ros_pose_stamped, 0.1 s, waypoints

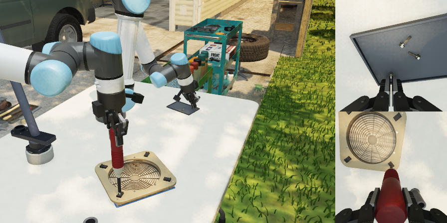R 416 -95 251, 2 3 -100, 85 -53 0, 35. L 405 667 30, 18 33 -93, -88 48 0, 2. Camera 871 -792 732, -35 83 -44, 92 39 1
right_pose: {position: {x: 0.4164, y: -0.0947, z: 0.2509}, orientation: {x: -0.874, y: -0.485, z: -0.014, w: 0.009}}
right_gripper: {position: 0.0348}
left_pose: {position: {x: 0.4046, y: 0.6671, z: 0.0303}, orientation: {x: -0.499, y: 0.845, z: 0.098, w: 0.166}}
left_gripper: {position: 0.0019}

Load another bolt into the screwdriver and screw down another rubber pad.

right_pose: {position: {x: 0.4157, y: -0.0941, z: 0.2522}, orientation: {x: -0.877, y: -0.480, z: -0.013, w: 0.008}}
right_gripper: {position: 0.0257}
left_pose: {position: {x: 0.4046, y: 0.6671, z: 0.0403}, orientation: {x: -0.499, y: 0.845, z: 0.098, w: 0.165}}
left_gripper: {position: 0.0000}
